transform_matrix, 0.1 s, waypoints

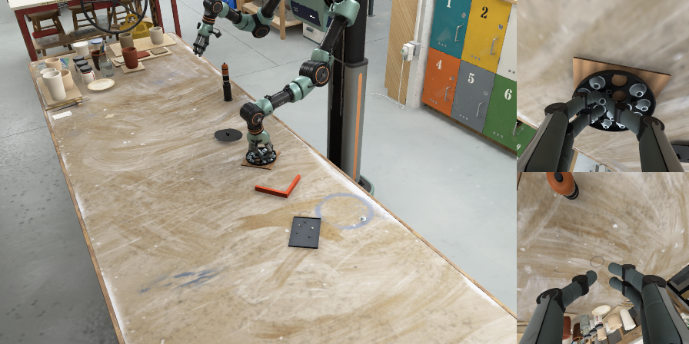R 503 -359 256, 36 -10 -93, 74 64 22, 16, tips 0 -17 146, 12 16 147, -12 16 147. L 518 313 31, -24 -18 -96, 77 -64 -7, 3, tips 0 12 145, 12 -11 147, -12 -5 146. Base. Camera 1237 1830 1108, -34 -75 -57, -89 45 -6
right matrix: -0.573 0.735 0.362 0.503 0.761 0.642 -0.099 -0.359 -0.305 0.219 -0.927 0.256; gripper: 0.016; thumb: 0.000 -0.017 0.146; index: 0.012 0.016 0.147; middle: -0.012 0.016 0.147
left matrix: 0.597 0.767 -0.236 0.518 0.750 -0.638 -0.176 0.313 -0.285 -0.072 -0.956 0.031; gripper: 0.003; thumb: 0.000 0.012 0.145; index: 0.012 -0.011 0.147; middle: -0.012 -0.005 0.146
base: 0.000 0.000 0.000

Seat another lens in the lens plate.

right matrix: -0.577 0.738 0.350 0.503 0.762 0.641 -0.095 -0.360 -0.295 0.212 -0.932 0.255; gripper: 0.017; thumb: 0.000 -0.018 0.145; middle: -0.012 0.017 0.147
left matrix: 0.604 0.762 -0.233 0.518 0.746 -0.644 -0.172 0.313 -0.281 -0.070 -0.957 0.030; gripper: 0.000; thumb: 0.000 0.010 0.144; index: 0.012 -0.007 0.147; middle: -0.012 -0.005 0.147
